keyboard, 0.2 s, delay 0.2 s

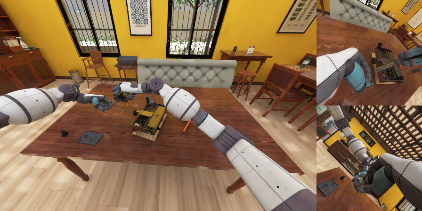R -243 368 545, -69 70 19, -72 -68 -15, 23, tips 21 31 152, 33 74 154, 8 73 154. L -336 468 553, 72 57 -40, -28 -30 -91, 0, tips 25 -49 133, 28 -65 136, 9 -55 79. Base. Head 0 38. Camera 661, 0 62 79, 100 0 0

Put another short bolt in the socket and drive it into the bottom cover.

R> d2 f10 s2 i2 j4 x15
